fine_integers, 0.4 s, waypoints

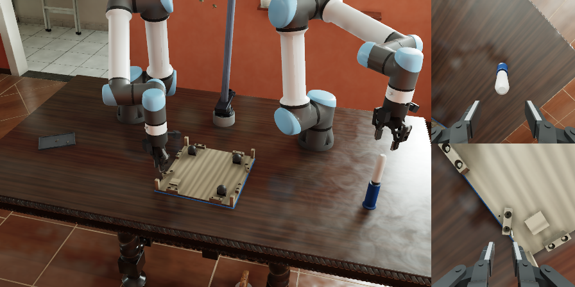R 475 -133 74, -1 0 -100, 63 77 -1, 26. L 429 635 284, 2 -1 -100, 75 66 0, 63. Camera 1724 401 1075, -80 -20 -56, -25 97 1
47542,-13305,7382,-10506,-29505,66,2608,42934,63455,28399,12882,28432,-91,6258

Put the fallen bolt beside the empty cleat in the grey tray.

48165,-11143,6444,-11268,-29388,-39,2608,42912,63463,28411,12869,28410,-99,6257
